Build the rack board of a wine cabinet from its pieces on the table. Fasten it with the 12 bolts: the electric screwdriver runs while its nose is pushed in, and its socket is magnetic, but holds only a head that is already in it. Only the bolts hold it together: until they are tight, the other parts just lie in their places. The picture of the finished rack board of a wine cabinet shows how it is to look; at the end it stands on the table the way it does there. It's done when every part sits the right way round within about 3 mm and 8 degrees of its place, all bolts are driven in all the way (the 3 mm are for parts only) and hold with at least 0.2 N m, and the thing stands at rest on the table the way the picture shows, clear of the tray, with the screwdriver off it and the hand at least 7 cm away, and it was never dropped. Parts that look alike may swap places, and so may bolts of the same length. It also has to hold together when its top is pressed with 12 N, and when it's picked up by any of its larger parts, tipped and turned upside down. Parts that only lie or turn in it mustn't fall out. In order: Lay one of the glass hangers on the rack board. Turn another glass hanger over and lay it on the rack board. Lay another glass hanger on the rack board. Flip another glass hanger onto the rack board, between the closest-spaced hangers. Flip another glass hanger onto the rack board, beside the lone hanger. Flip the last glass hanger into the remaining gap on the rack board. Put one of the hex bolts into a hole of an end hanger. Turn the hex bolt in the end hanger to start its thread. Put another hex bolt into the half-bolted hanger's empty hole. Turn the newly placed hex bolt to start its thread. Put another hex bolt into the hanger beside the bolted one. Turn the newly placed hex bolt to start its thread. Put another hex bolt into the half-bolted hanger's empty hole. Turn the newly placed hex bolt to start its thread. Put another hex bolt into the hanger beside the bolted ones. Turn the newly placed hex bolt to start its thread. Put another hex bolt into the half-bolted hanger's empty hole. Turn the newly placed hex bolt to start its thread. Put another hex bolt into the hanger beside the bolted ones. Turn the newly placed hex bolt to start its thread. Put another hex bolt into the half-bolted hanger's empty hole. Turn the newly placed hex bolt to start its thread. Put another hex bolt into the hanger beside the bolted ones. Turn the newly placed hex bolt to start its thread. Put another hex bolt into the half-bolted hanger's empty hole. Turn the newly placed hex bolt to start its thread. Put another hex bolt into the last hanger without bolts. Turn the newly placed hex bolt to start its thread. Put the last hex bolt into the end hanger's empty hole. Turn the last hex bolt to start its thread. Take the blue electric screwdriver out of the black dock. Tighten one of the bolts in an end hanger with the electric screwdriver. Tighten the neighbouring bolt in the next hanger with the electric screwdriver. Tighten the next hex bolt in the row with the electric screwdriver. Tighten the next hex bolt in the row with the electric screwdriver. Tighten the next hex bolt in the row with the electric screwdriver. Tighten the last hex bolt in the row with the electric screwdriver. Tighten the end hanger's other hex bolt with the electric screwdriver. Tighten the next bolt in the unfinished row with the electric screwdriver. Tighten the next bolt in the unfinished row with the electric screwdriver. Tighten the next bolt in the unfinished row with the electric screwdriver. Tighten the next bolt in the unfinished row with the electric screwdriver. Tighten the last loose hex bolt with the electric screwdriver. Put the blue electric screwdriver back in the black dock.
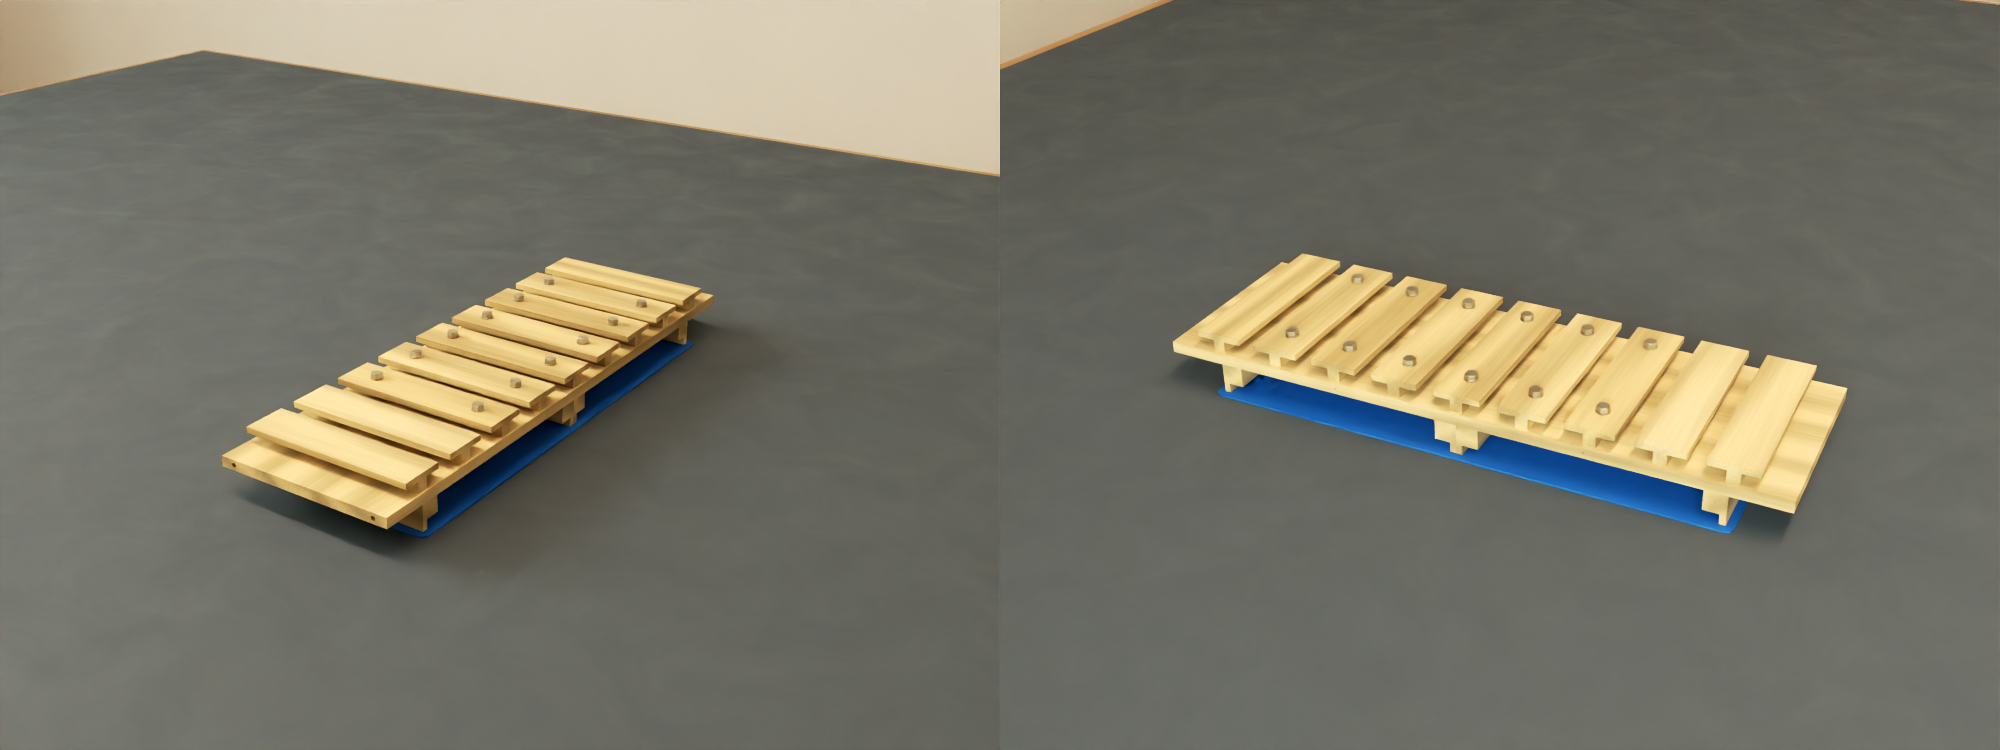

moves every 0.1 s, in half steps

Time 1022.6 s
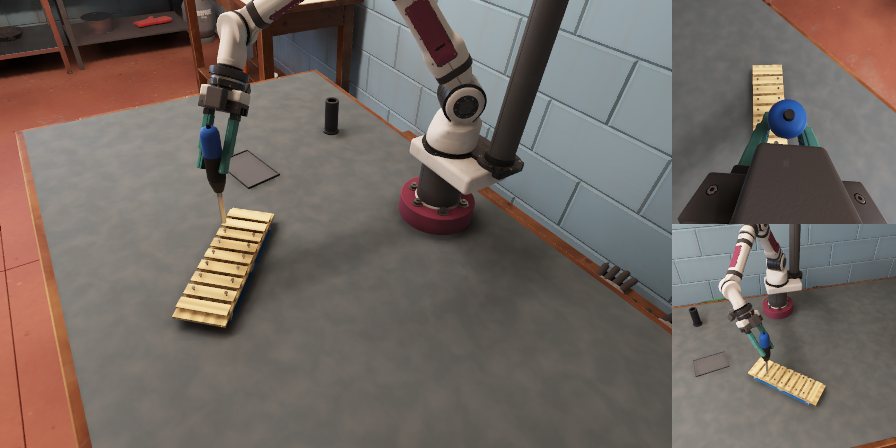C541 R448623430483583447406501533035

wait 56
R500500500
R500506500
R500510500
R500510500
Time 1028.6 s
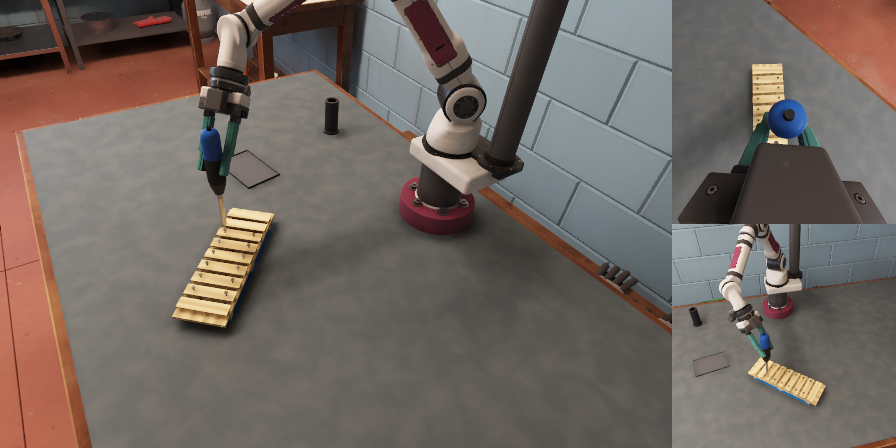C541 R448625430483583447405501533035

R500508500
R500510500
R500510500
R500506500
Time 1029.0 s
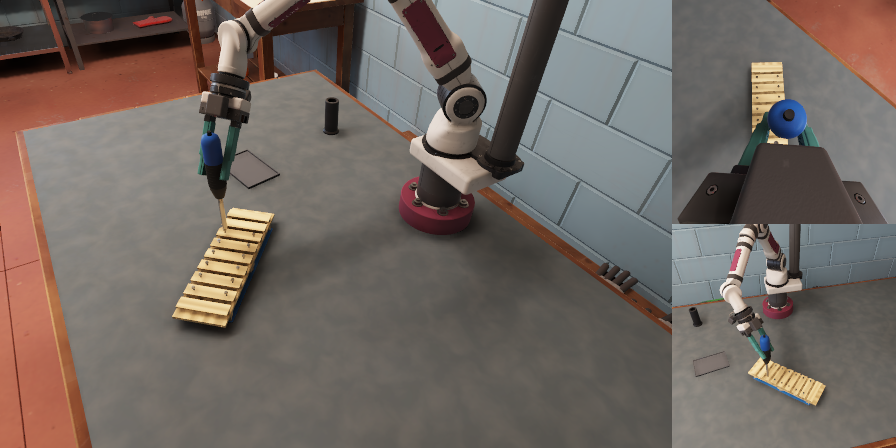C541 R448627430483583447406501533035

R500502500
R500502500
R500502500
hold
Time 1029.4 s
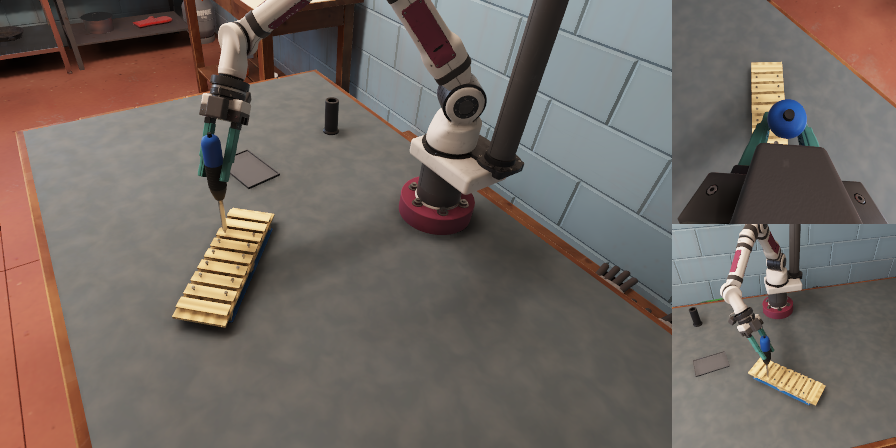C541 R448627430482583447406501533035

R500504500
R500506500
hold
hold
R500506500
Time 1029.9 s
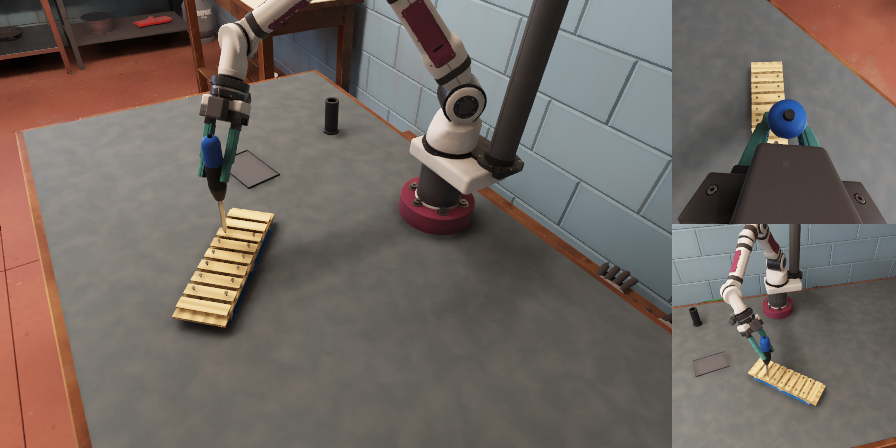C541 R448628430483583447406501533035

hold
R500506500
R499506502
R499508502
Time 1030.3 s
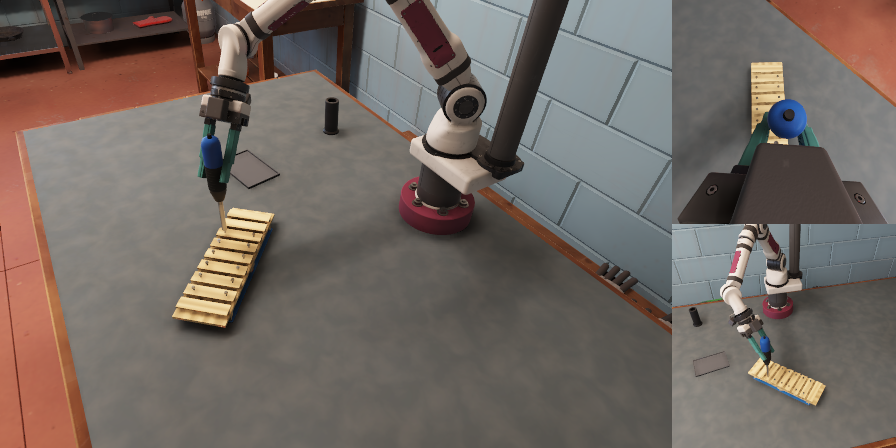C541 R448628430482583446406501533035

R502508501
hold
R499508502
hold
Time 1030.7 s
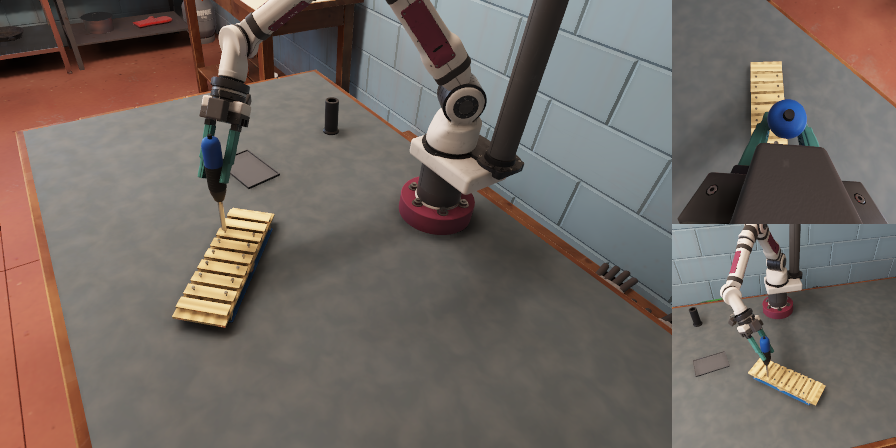C541 R448628430482583447406501533035

hold
hold
hold
hold
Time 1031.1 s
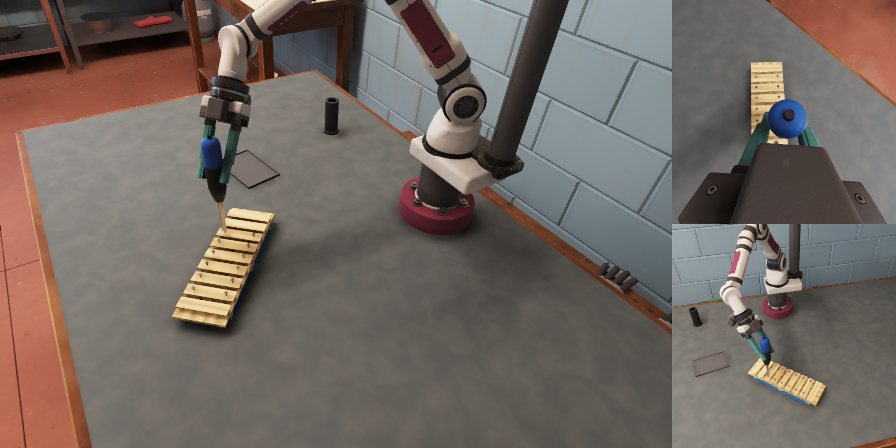C541 R448628430482582446406501533035

R502508501
hold
R499510497
R498510499
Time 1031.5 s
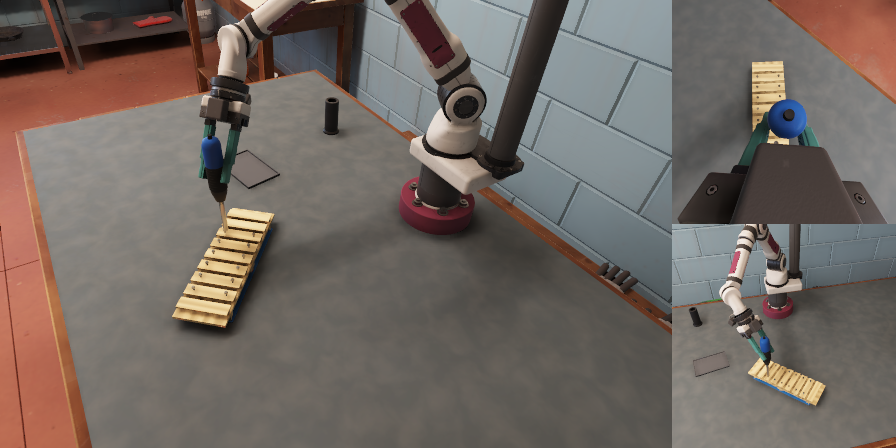C541 R448628430483582446406502533035

hold
hold
hold
hold
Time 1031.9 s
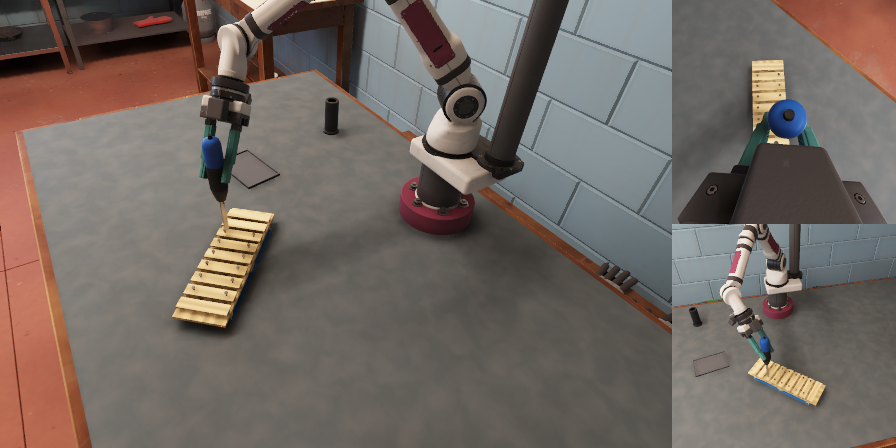C541 R449629430484583447406503533035

hold
R499512502
hold
hold
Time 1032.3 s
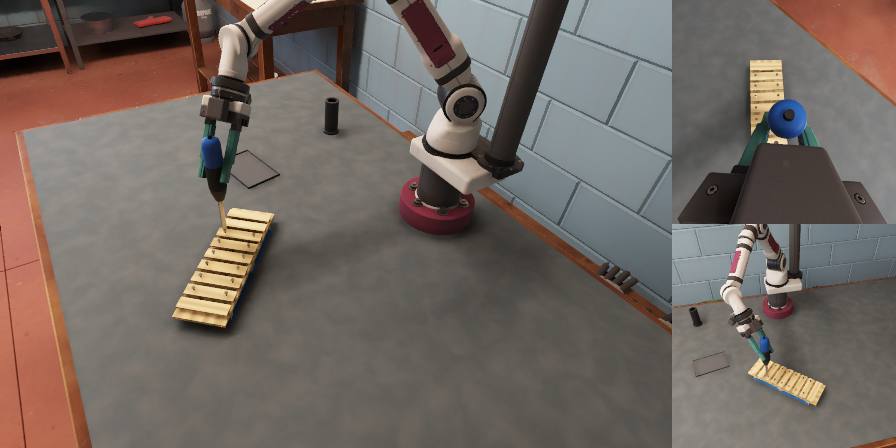C541 R448628431483583448406501533035

hold
R496514499
hold
hold
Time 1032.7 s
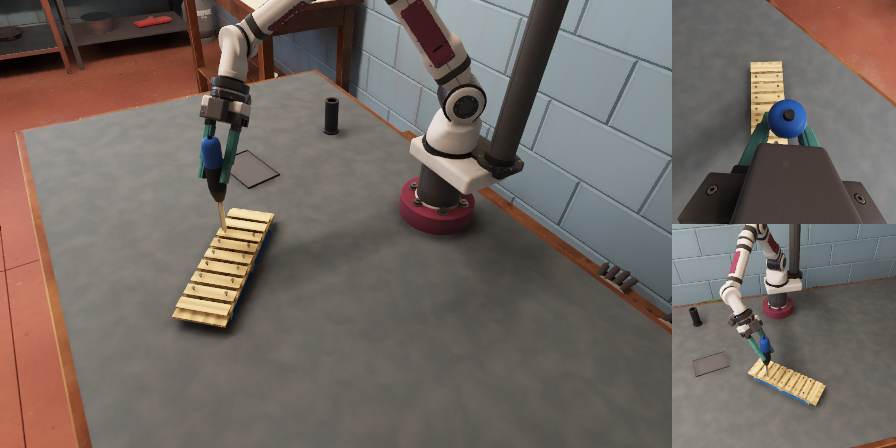C541 R448629430482583446406501533035

R500496500500500500500
hold
hold
hold
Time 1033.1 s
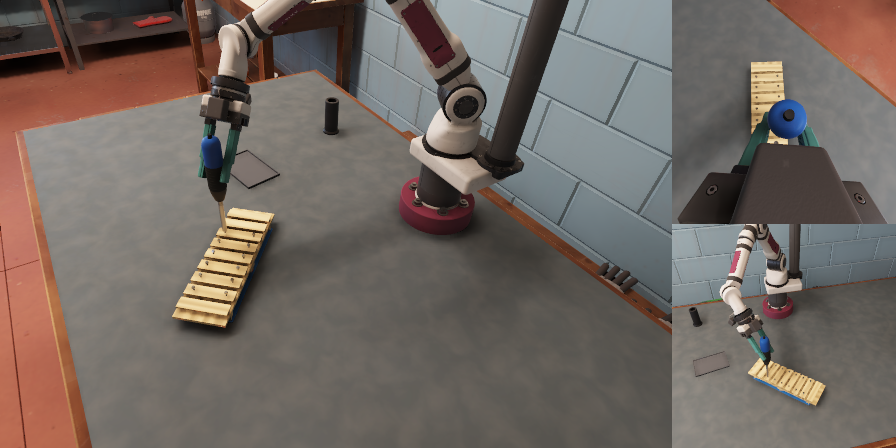C541 R448628430482583446406501533035

hold
hold
hold
hold
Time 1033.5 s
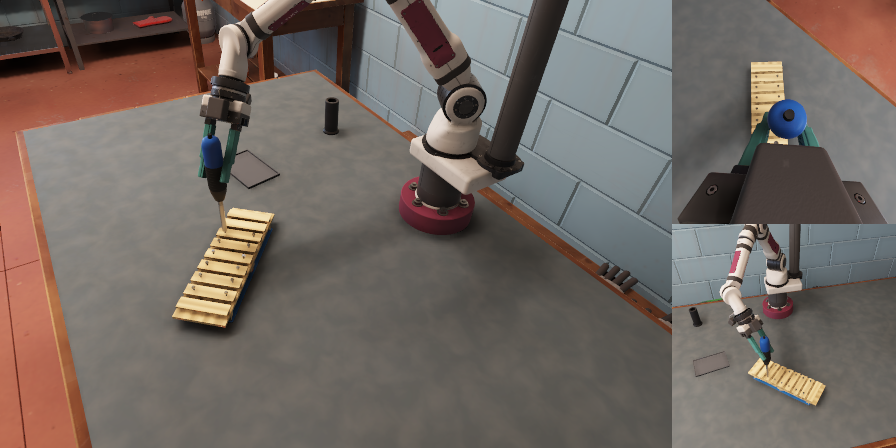C541 R448628430482583446406501533035

hold
hold
R498500499
R498500499500496500500
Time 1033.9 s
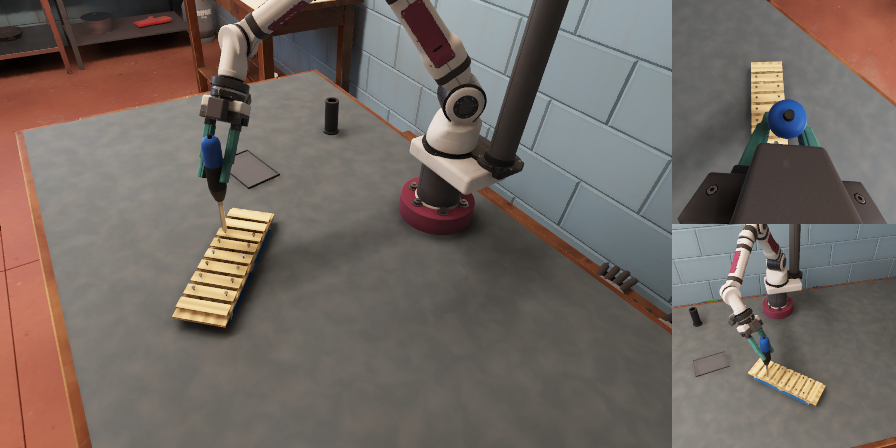C541 R448628430483583446405501533035

R500498500500490500500
R500496500499488502500
R500494500499492502500
R500490500
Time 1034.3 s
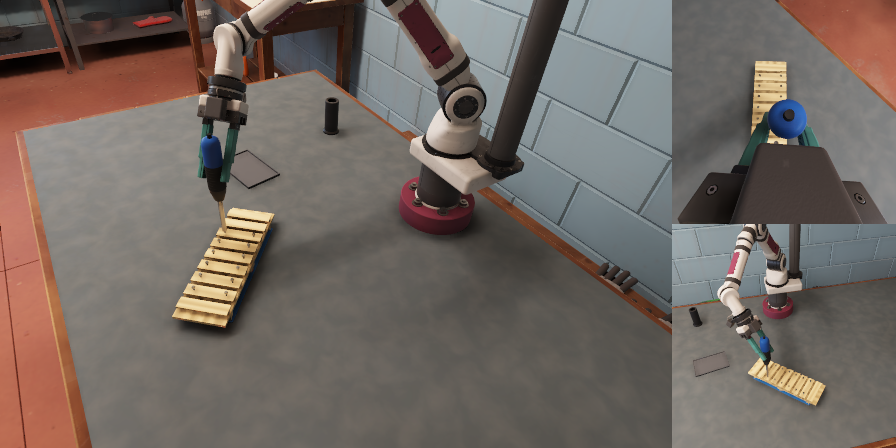C541 R448628430486583445404501526035

R500488500
hold
R500496500
hold
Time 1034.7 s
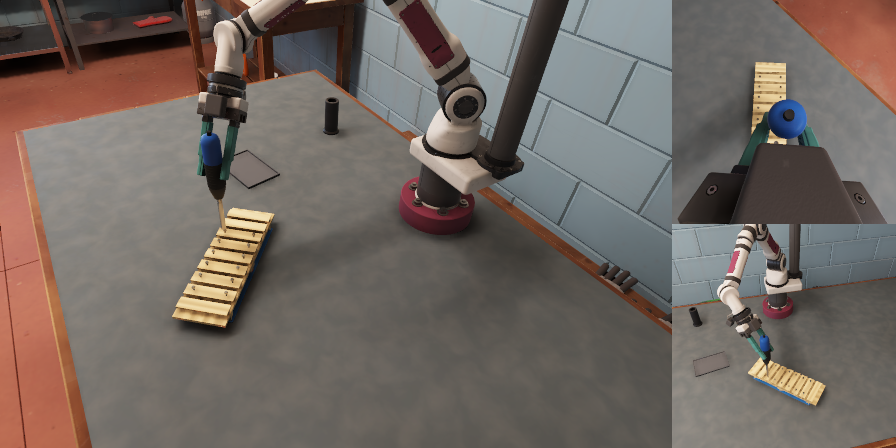C541 R448627430486582445404501526035

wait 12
R500496500
R500492500
R499488502500504500500
R499492502500510500500
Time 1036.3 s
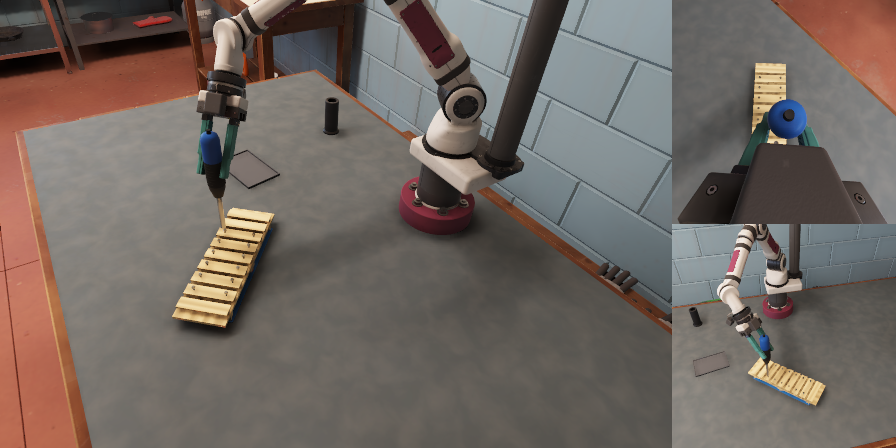C541 R448626430485582445404501527035

R501496503500512500500
R501498503500508500500
hold
hold
